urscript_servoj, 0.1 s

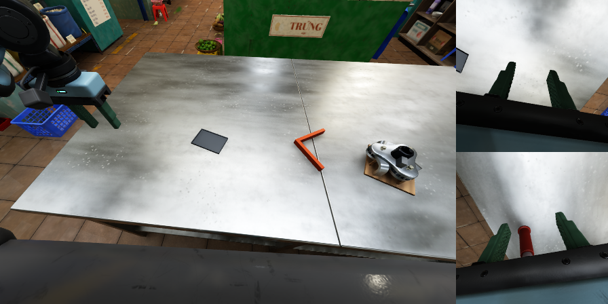R joints 54 111 -29 88 -74 78 -97, 383 -677 186, 12 -8 -99, 99 -6 12, 70. L joints 119 61 -72 108 93 -104 47, 489 333 171, 1 0 -100, -1 100 0, 49. Torso joints 328. Base. Camera 211 3 458, 58 3 -82, 5 -100 0
servoj([0.9453, 1.9288, -0.4996, 1.5321, -1.2942, 1.3584, -1.7001]) # right
rq_move(92) # right
servoj([2.0793, 1.0676, -1.2600, 1.8832, 1.6259, -1.8231, 0.8249]) # left
rq_move(140) # left
set_torso([0.328])
set_base([0.000, 0.000, 0.0000])

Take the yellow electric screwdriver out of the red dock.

servoj([0.9300, 1.9575, -0.5159, 1.5112, -1.3290, 1.3961, -1.8420]) # right
servoj([2.0789, 1.0683, -1.2595, 1.8841, 1.6264, -1.8222, 0.8253]) # left
